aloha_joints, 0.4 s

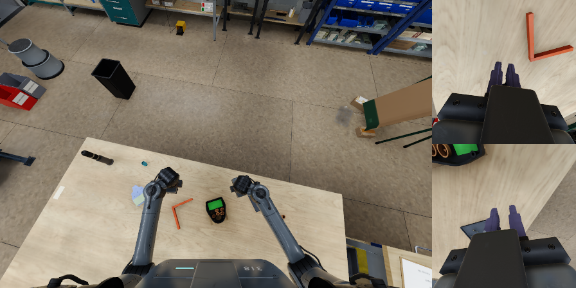R joints -14 11 -23 102 -35 -83 -48, 279 -120 97, 0 0 -100, 96 29 0, 21. L joints -18 1 1 106 -40 -97 -54, 282 227 123, -13 9 -99, -99 4 14, 11. Torso joints 623. Base. Head 0 69. Camera 216 0 970, 36 0 -93, 0 -100 0
[-0.308, 0.012, 0.020, 1.843, -0.694, -1.696, -0.936, 0.12, -0.252, 0.193, -0.398, 1.779, -0.605, -1.443, -0.833, 0.22, 0.623, 0.000, 0.000, 0.000, 0.001, 1.200]

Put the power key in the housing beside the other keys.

[-0.169, 0.007, 0.248, 1.717, -0.786, -1.670, -1.218, 0.12, -0.252, 0.194, -0.400, 1.779, -0.604, -1.443, -0.832, 0.22, 0.623, 0.000, 0.000, 0.000, 0.002, 1.200]
